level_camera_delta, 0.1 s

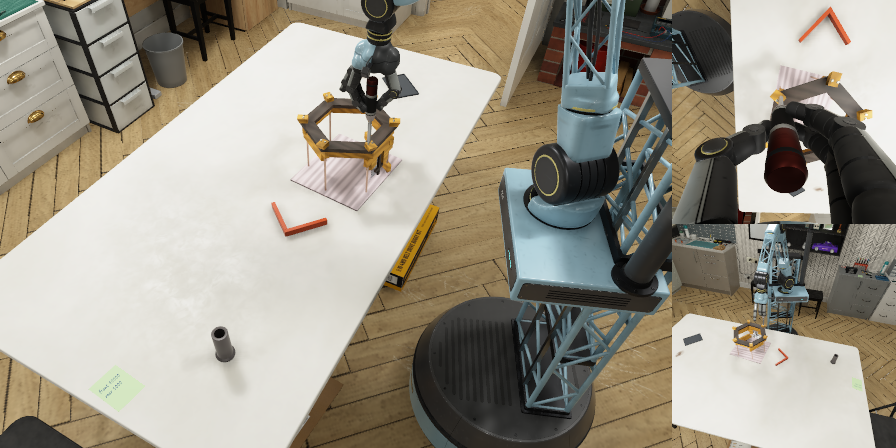R 97 809 1200, -4 100 2, -91 -4 40, 15, tips 0 -23 174, 30 11 176, 0 15 177, -30 95 176. Base. Camera 1154, 0 73 68, 100 0 0

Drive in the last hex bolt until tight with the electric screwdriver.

R501502500500500500486t500520491i500487494m500482493r500500500 B500500500
